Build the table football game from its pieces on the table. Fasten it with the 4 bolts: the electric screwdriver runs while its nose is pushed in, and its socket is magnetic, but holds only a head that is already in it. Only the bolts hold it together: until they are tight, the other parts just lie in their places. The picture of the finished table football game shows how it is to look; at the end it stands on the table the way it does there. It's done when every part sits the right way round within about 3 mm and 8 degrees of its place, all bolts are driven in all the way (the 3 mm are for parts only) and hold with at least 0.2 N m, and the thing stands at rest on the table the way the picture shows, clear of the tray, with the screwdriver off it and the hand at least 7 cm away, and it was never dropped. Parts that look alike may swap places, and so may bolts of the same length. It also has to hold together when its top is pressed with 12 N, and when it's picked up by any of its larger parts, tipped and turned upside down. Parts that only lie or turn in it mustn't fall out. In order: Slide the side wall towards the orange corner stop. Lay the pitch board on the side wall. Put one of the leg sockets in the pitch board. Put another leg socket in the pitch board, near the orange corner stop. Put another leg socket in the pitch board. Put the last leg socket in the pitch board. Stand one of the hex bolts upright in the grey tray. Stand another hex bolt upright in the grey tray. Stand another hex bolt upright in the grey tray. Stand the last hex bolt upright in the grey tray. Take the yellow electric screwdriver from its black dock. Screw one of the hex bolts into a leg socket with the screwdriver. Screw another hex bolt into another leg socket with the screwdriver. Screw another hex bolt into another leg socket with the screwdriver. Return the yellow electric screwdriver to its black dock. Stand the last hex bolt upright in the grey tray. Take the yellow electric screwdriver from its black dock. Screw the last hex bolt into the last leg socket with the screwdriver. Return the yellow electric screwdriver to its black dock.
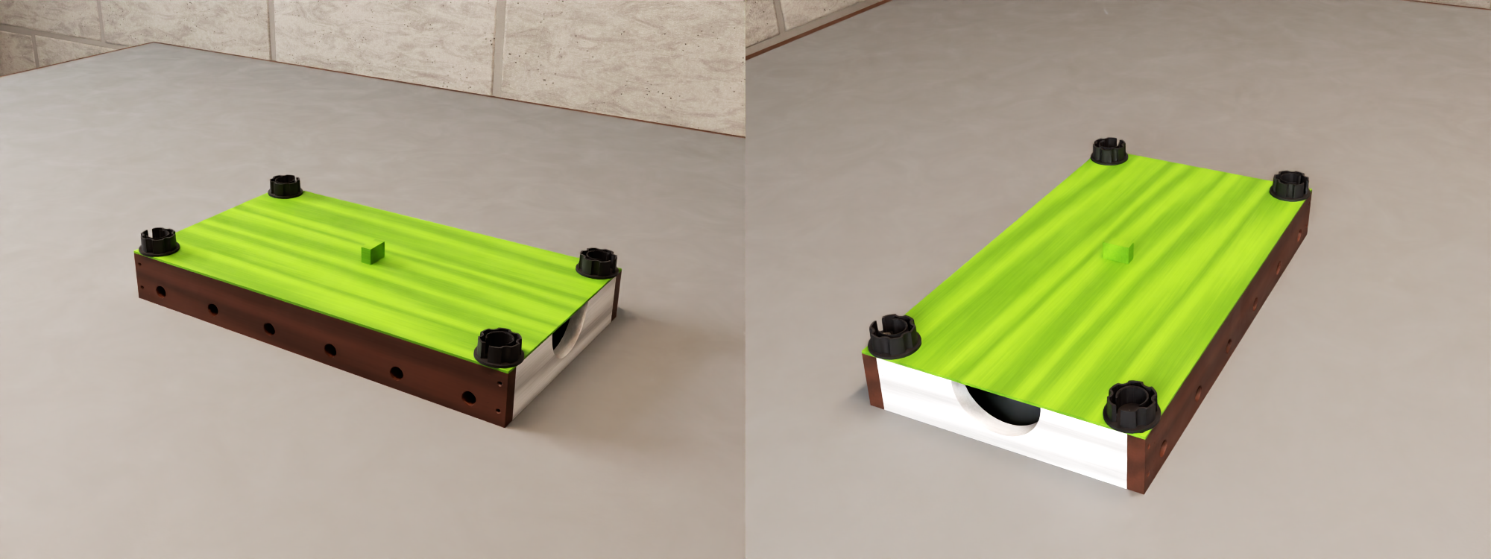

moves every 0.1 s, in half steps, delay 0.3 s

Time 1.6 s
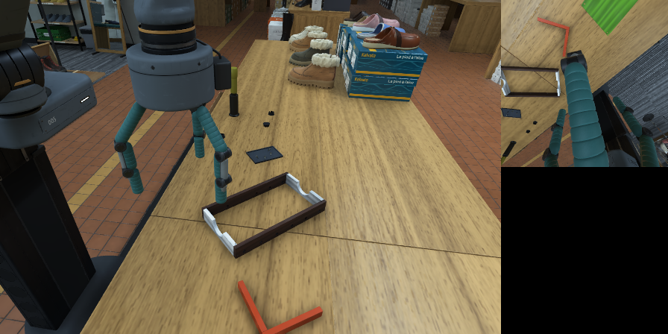C534 R472573345500600500486500401128e420486371

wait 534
R500506500
R500518500e500518500
R500534500e500536500
R500546500e500550500
R500554500e500558500
R500560500e499564502
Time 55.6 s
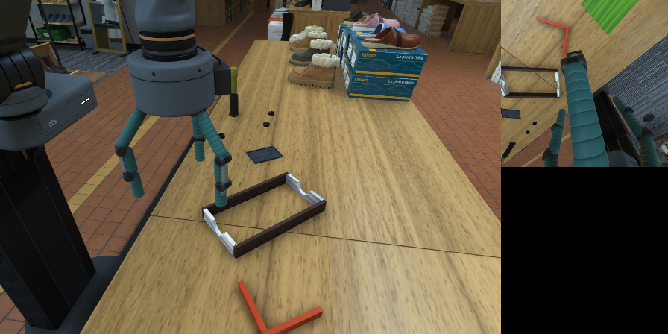C534 R471575345500600500486500401128e420488371

R500564500e499570504
R500562500e498572508
R500554500e499568510
R500544500e500560515
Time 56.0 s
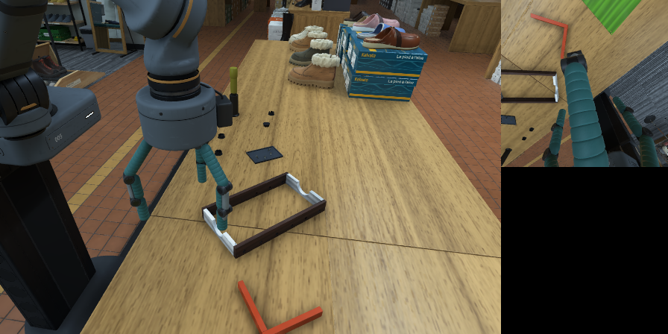C534 R472588345500600500486500401128e420499370

R500532500e499550516
R498516499e498534514
R498504499
hold
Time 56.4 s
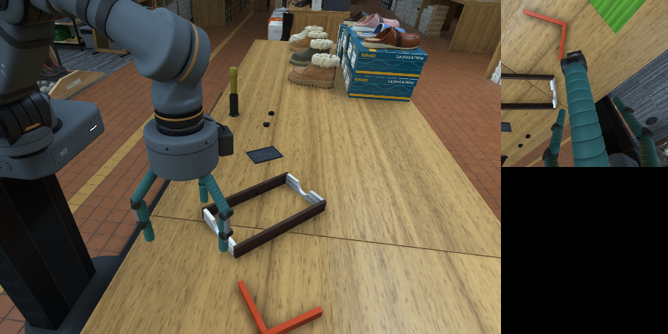C534 R472599345500600500486500401128e420510369

hold
hold
hold
hold
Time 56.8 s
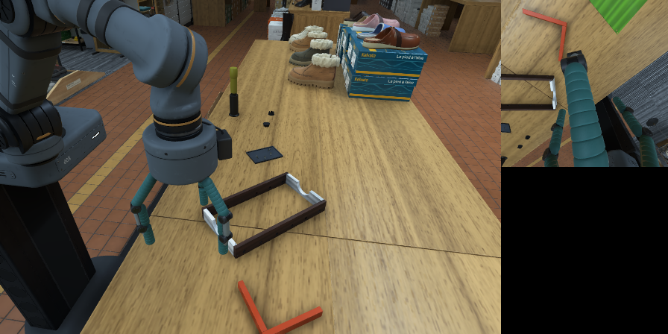C534 R471600345501600500486500401128e420514371

R501502503500500500460
R507508511500502500460
R518518522500504500460
R532530539500508500460
R540540552500510500460
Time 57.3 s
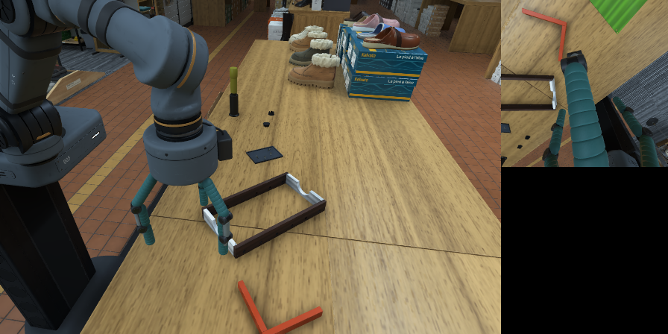C534 R472600345500600500486500401127e420514371

R548546561500512500460
R551548566500512500460
R550550568498512499460
R549552570499514497466
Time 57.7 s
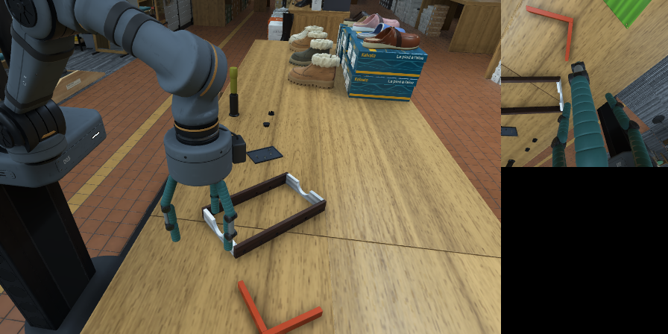C534 R478606353500600501481501402092e425516374

R549550570501514498500
R552550569501514498500
R552550567498512499500
R548548561498512499500
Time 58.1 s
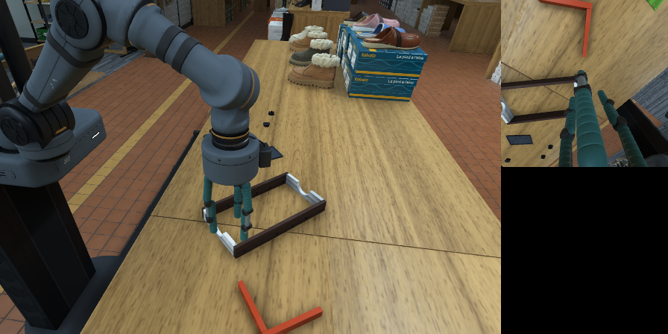C534 R488617368500600500471500404056e436521381

R539548548501510498500
R525544527501506498500
R512534510
R505522504
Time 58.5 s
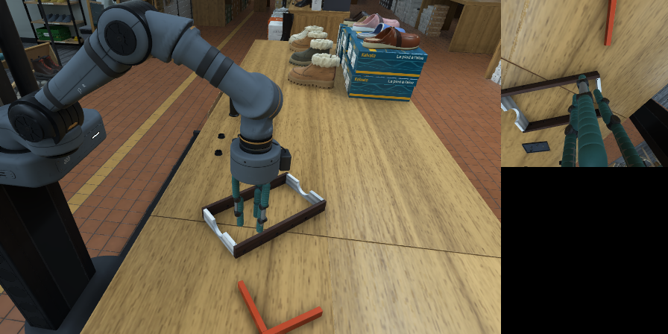C534 R499628382499600500462499408040e447529390

R499510502501500498500
hold
hold
hold
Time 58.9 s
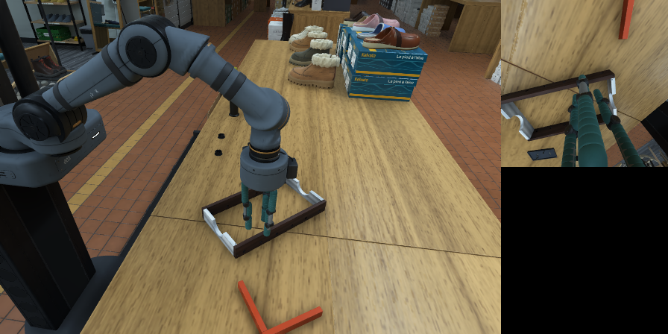C534 R503635386499600500459499409040e452534392

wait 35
R500502500
R500510500
R502520501
R504528501
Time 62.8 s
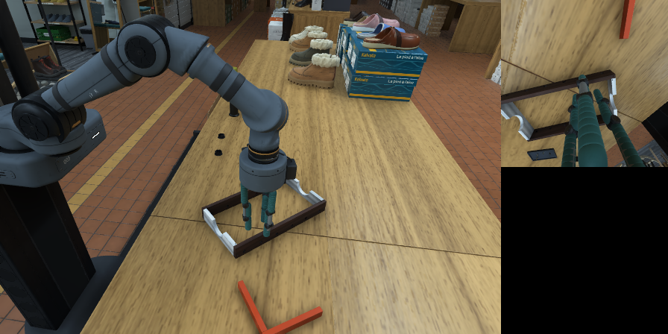C534 R503636386500600500459500409040e451534392

R504532501
R500528500
R501518498
hold
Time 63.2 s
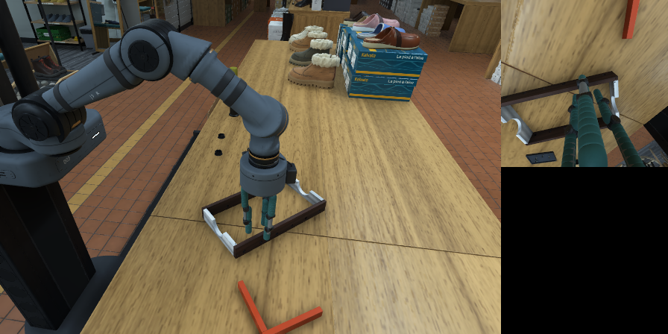C534 R503640386500600500459500409040e453536392

R500502500
R500500500501500498460
hold
R500500500500500500500
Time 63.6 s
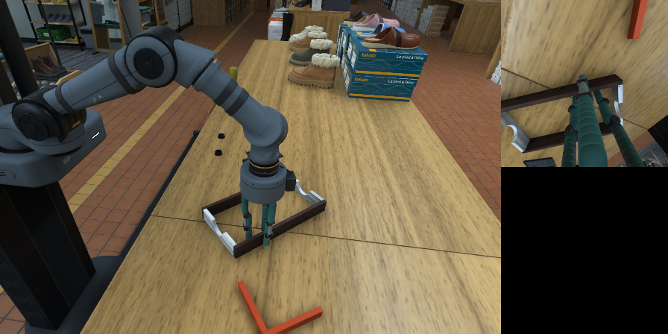C534 R503644386500600500459500409040e454538392

hold
hold
R500500500
hold
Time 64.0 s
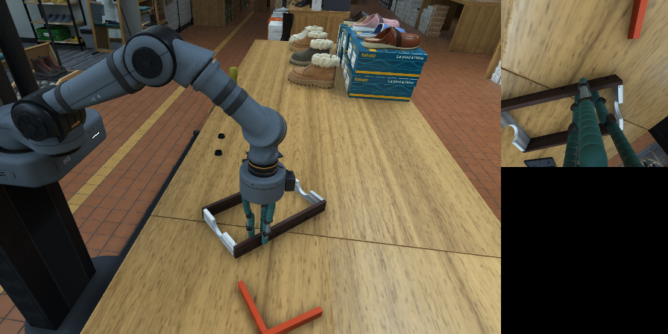C534 R503644386500600500459500409021e454538392

hold
hold
hold
hold
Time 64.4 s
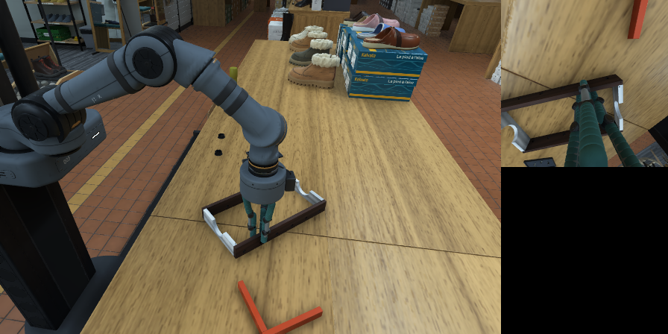C534 R503644386500600500459500409017e454538392

hold
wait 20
R499502497500494500500
R498504493500488500500
R498504485500478500500
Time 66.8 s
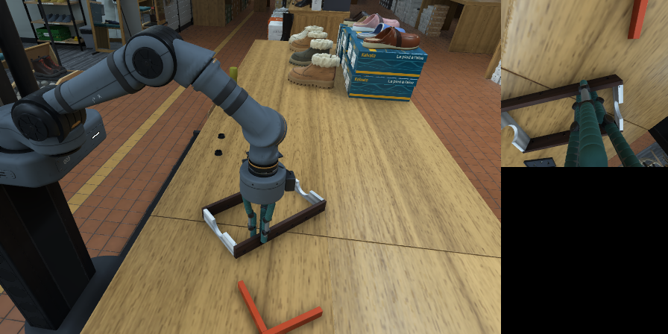C534 R503644386500600500459500409017e454538392

R500504481500470500500
R498504480502466501500
R495502484502464501500
R494504486500462500500
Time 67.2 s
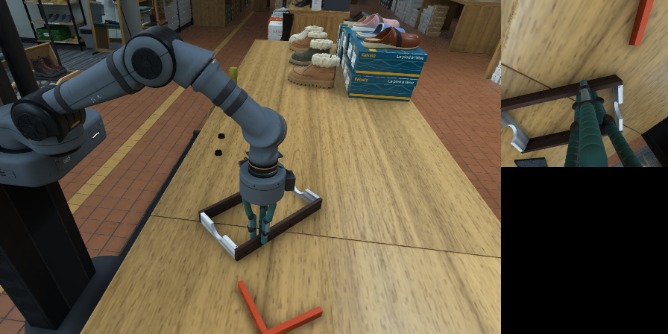C534 R503644385500600500469500405017e454538391

R496504486500462500500
R497502491500462500500
R496502492500462500500
R495502494500464500500
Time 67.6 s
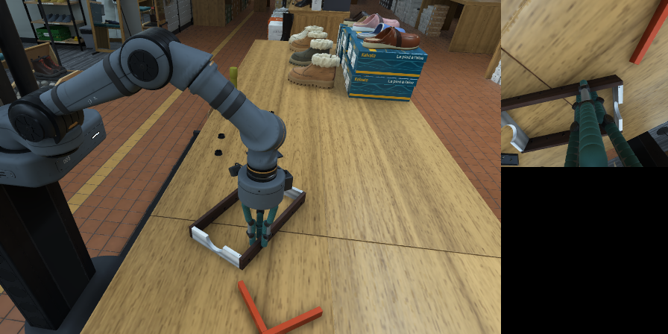C534 R502644382500600500495500400017e453538389

R493502496499462502500
R492502500499460502500
R491502501500462500500
R491502501500466500500
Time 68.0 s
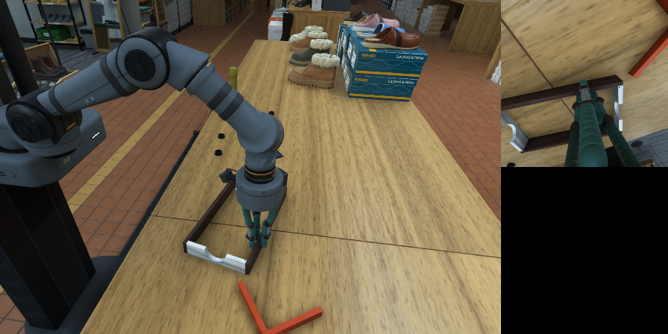C534 R501644380501600500521500402017e452538388

R493502496500472500500
R494502486502480501500
R496500478502490501500
R498500474
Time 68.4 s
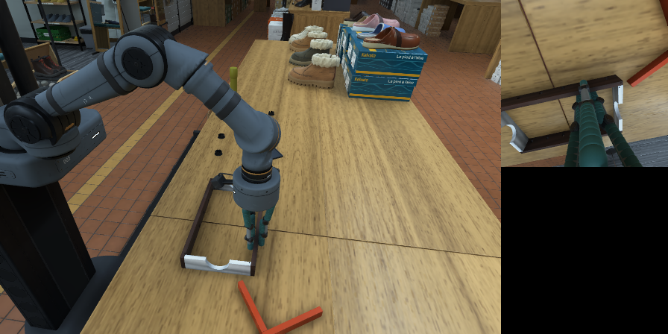C534 R499644380500600499544499410017e451537388

R498500479500500500500
R498500485
R501500490
R502502492
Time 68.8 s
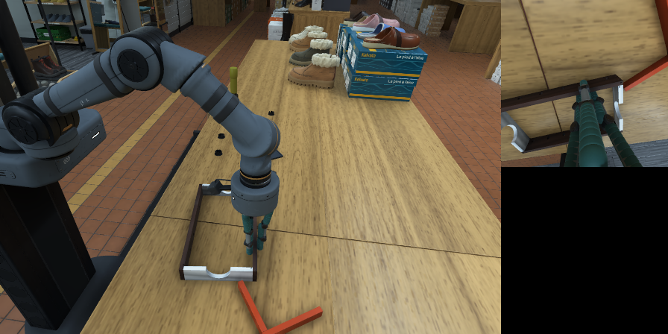C534 R499644376500600500550500414017e450537385

R501502496
hold
hold
hold
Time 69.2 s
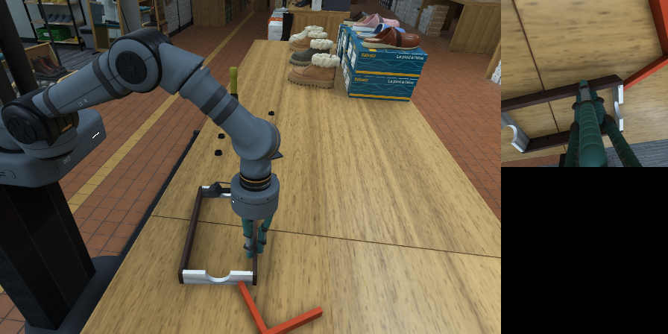C534 R499644374500600500550500413017e450538384

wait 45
R499502497500500500519
hold
hold
hold
hold
hold
R501498503
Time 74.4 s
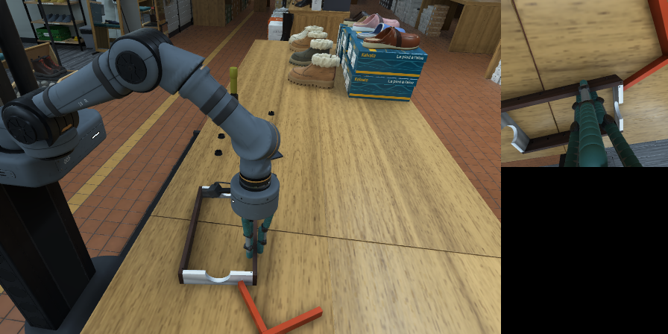C534 R499644374500600500550499413018e450538384

hold
R502496501
R501488503
R501474503500502500488
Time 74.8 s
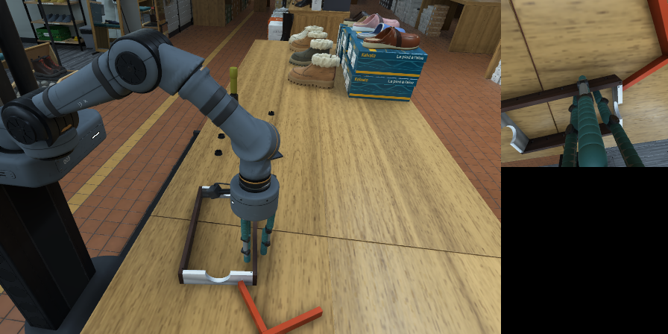C534 R499644374500600500550500413036e450538383

R499452497500508500500
R497440489500520500500
R493454477502540501500
R492476466502558501500
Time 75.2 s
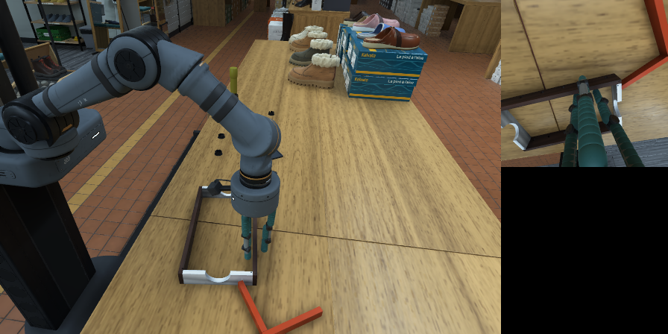C534 R499641374500600500550500413034e450536384

R495494463499566502500e495506477
R495500463499566502500
R493502462500566500500
R491502462500564500500
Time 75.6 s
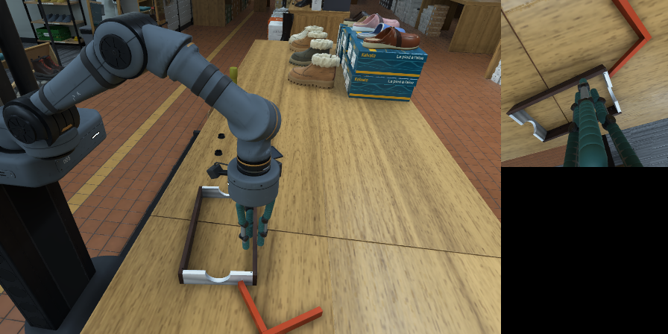C534 R498632370501600500524500403024e446531382

R492502466500560500500
R494500471498550499500
R498502480498534499500
R499502489500520500500
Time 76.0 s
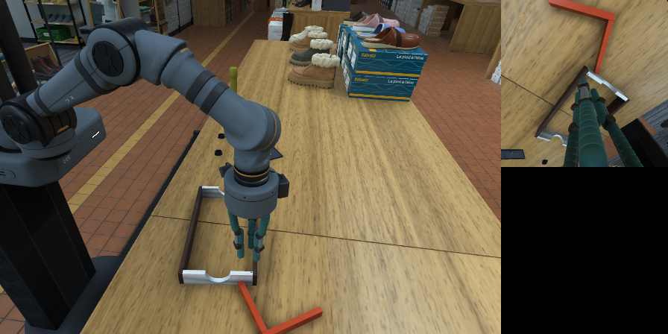C534 R496632362500600500475500403024e446533377

hold
R500500500500502500500
hold
hold
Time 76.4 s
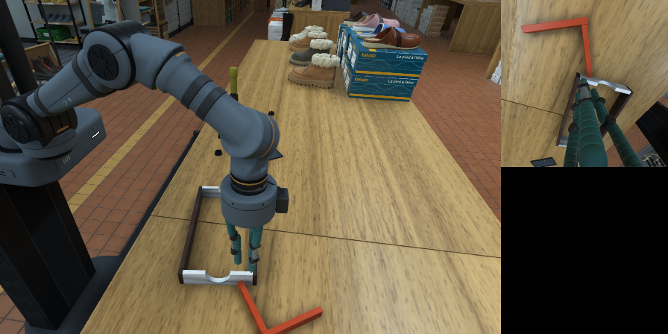C534 R495632357500600500449500414024e445534375

hold
hold
B500495500
B500487500
B500476500
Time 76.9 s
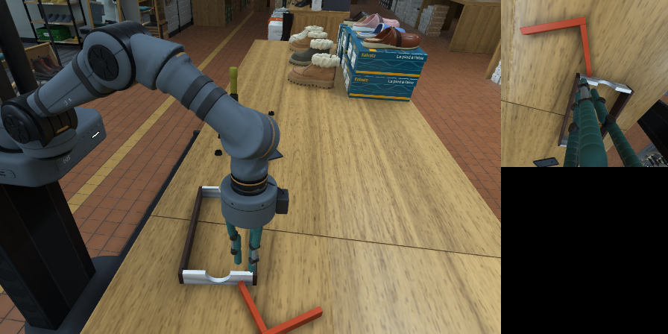C534 R496632357500600500448500414024e445533375

B500466500
B500457500
B500449500
B500442500
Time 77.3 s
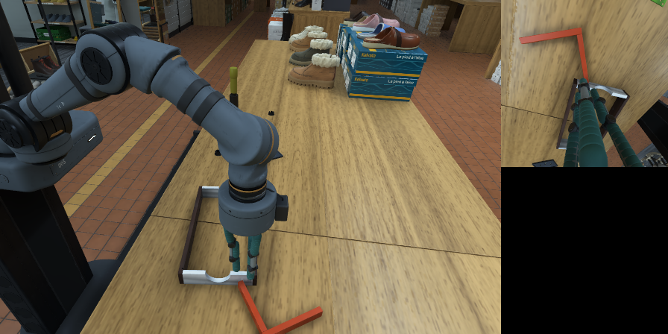C534 R495632350500600500449500414024e445533370

B500437501
B500434501
B500433500
B500432500
